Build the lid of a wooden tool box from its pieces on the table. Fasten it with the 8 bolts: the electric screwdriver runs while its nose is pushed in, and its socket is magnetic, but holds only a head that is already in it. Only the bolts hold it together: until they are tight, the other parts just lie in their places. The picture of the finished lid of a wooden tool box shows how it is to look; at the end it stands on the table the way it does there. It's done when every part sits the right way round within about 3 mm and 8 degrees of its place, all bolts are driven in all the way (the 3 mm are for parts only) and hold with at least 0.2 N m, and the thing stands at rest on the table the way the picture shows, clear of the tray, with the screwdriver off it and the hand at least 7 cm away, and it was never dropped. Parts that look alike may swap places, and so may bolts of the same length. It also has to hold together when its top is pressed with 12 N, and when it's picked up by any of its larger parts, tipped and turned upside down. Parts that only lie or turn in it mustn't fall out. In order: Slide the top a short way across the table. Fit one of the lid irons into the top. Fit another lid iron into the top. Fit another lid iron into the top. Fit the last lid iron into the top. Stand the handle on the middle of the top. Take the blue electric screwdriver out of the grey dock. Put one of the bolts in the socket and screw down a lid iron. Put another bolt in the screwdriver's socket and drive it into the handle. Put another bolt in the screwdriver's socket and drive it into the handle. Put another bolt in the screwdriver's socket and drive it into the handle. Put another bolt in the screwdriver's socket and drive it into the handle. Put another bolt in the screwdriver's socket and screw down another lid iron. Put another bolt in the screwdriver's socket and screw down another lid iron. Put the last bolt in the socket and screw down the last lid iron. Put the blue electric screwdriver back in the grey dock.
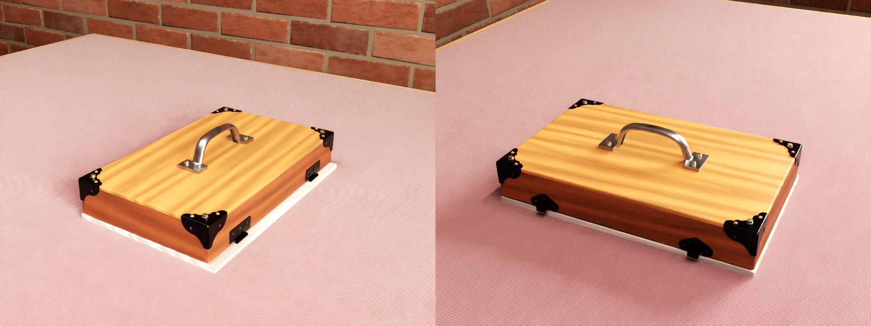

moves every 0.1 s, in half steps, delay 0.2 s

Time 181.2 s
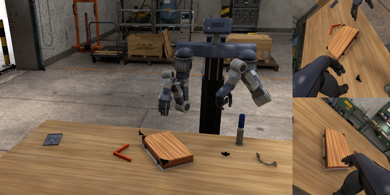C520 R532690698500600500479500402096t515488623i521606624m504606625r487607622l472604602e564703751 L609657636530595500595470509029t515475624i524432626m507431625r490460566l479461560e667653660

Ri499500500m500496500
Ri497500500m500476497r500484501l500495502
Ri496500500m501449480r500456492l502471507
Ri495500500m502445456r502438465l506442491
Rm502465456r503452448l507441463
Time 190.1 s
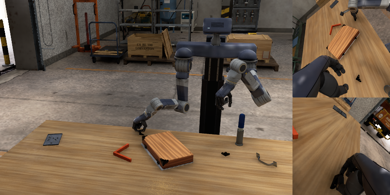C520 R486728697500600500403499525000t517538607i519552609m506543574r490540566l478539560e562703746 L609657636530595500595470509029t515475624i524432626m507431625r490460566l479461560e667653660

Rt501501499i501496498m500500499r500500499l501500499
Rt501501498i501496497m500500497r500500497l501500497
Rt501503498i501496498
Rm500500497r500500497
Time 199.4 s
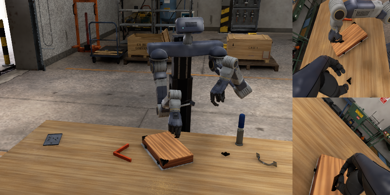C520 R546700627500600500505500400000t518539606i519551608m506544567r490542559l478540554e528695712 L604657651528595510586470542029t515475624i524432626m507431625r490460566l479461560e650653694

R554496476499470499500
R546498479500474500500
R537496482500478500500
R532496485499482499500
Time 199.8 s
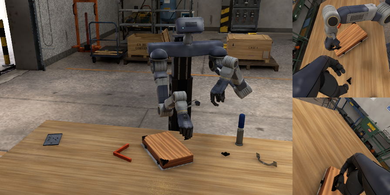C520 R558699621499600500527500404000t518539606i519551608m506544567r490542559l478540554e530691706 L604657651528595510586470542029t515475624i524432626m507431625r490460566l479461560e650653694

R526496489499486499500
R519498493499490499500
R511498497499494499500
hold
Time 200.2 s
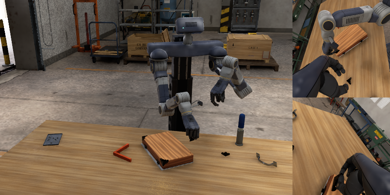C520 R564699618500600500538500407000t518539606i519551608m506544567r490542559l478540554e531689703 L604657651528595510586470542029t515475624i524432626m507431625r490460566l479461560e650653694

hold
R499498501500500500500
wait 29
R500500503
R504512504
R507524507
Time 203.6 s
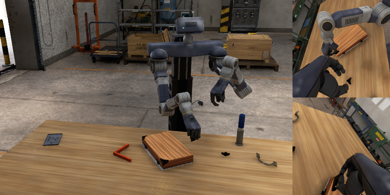C520 R564699617500600500539500408000t518539606i519551608m506544567r490542559l478540554e531689702 L604657651528595510586470542029t515475624i524432626m507431625r490460566l479461560e650653694

R509536508
R512542508500502500500
R509544505
R506542503
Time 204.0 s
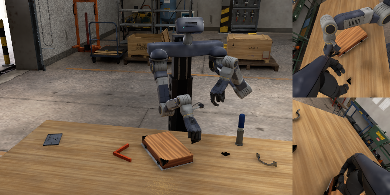C520 R566705618500600500538500408000t518539606i519551608m506544567r490542559l478540554e531691706 L604657651528595510586470542029t515475624i524432626m507431625r490460566l479461560e650653694

R503540503
R500534503
R496530502
R490526499
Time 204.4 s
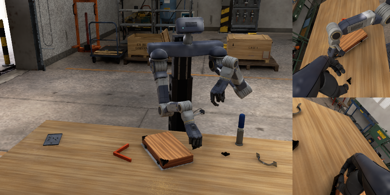C520 R567714619500600500538500407000t518539606i519551608m506544567r490542559l478540554e530693709 L604657651528595510586470542029t515475624i524432626m507431625r490460566l479461560e650653694

R480516493
R470506489
R465498488
R462498488
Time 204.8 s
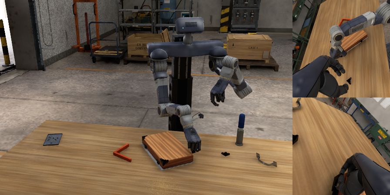C520 R564719617500600500538500407000t518539606i519551608m506544567r490542559l478540554e529693710 L604657651528595510586470542029t515475624i524432626m507431625r490460566l479461560e650653694

R462498488
R465498488
R465500488
R467498489
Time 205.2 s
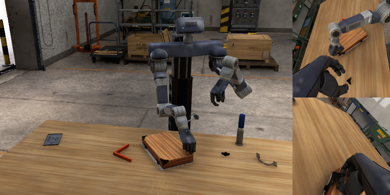C520 R557719614500600500538500407000t518539606i519551608m506544567r490542559l478540554e527693708 L604657651528595510586470542029t515475624i524432626m507431625r490460566l479461560e650653694

R468498490
R476498494
R486498498
hold
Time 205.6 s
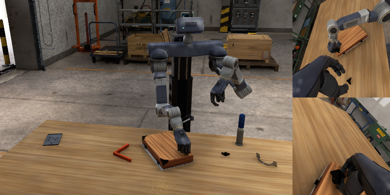C520 R550719612500600500538500407000t518539606i519551608m506544567r490542559l478540554e525692707 L604657651528595510586470542029t515475624i524432626m507431625r490460566l479461560e650653694

hold
hold
hold
hold
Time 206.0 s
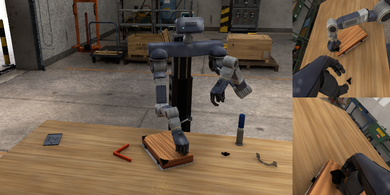C520 R548719611500600500538500407000t518540606i519551608m506544567r490542559l478540554e525692707 L604657651528595510586470542029t515475624i524432626m507431625r490460566l479461560e650653694

hold
R500500500t500501500i500499500
Rt500499500i500501500
Rt500498500i500502500
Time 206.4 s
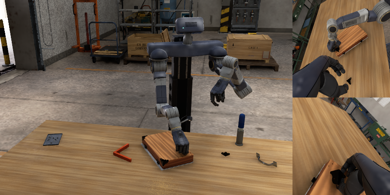C520 R549719611500600500538500407000t518539606i519551608m506544567r490542559l478540554e525692707 L604657651528595510586470542029t515475624i524432626m507431625r490460566l479461560e650653694

Rt500496500i500504500
Rt500495500i499505500
Rt500490501i498512500m500499503r500500502l500500502
Rt500491501m500498504
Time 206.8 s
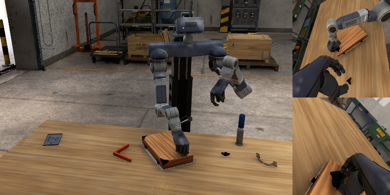C520 R549719611500600500538500407000t517535606i519556608m506544567r490542559l478540554e525692707 L604657651528595510586470542029t515475624i524432626m507431625r490460566l479461560e650653694

Rm500499504
Rt500497500m500500505r500500502l500500502
Rt499495500i499505500
R496498502t499491500i499509499m500501503r500500502
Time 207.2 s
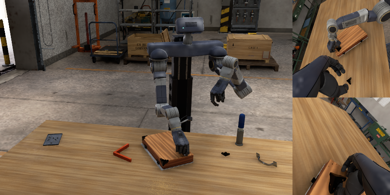C520 R549719611500600500538500407011t517527607i517565608m506543571r490541561l478540556e525692707 L604657651528595510586470542029t515475624i524432626m507431625r490460566l479461560e650653694

R492498500t500497500i500504500r500500502l500500502
R487498499t499495500i499507500
R486498501r500500502
R486490501r500499502l501499501
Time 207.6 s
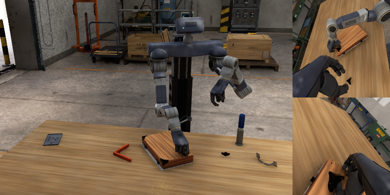C520 R547719611500600500538500407023t517520607i517573608m506544574r490541564l478540558e525692707 L604657651528595510586470542029t515475624i524432626m507431625r490460566l479461560e650653694

R490480502t500499500l501499501
R496466502
R497454503
R500446503
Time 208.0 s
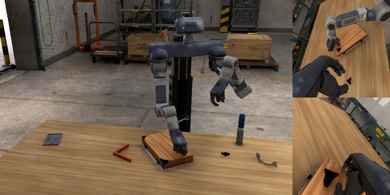C520 R545715611500600500538500407026t516518607i516576608m506544574r490540566l479539559e524691706 L604657651528595510586470542029t515475624i524432626m507431625r490460566l479461560e650653694

R501448501
R501466501
hold
hold
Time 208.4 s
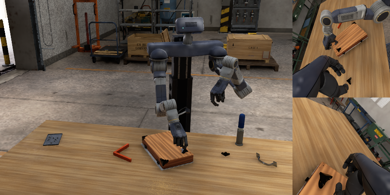C520 R545705611500600500538500407026t516518607i516576608m506544574r490540566l479539560e524689702 L604657651528595510586470542029t515475624i524432626m507431625r490460566l479461560e650653694

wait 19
Rt501497505i500504507m499500506
Rt502489514i502515515m499505525
Rt501478517i503524516m499530545
Rt498474511i507523509m498555543
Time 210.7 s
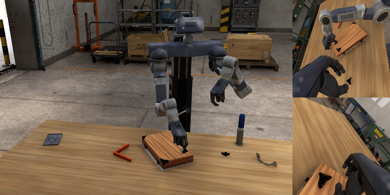C520 R545705611500600500538500407033t517515613i516582616m507543583r490540566l479539560e524689702 L604657651528595510586470542029t515475624i524432626m507431625r490460566l479461560e650653694

Rt498480503i506510502m499549525
Rt498490499i505505499m503535506
Rm502516499
hold
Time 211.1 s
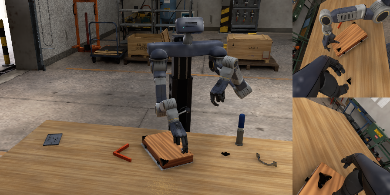C520 R545705611500600500538500407096t516488623i523601626m504598626r490540566l479539560e524689702 L604657651528595510586470542029t515475624i524432626m507431625r490460566l479461560e650653694

hold
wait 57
Rt500504501i500499500m501498500
R501488501500498500500t500506502
R501474501t500511503i499496502m500495501r500500499l500500499
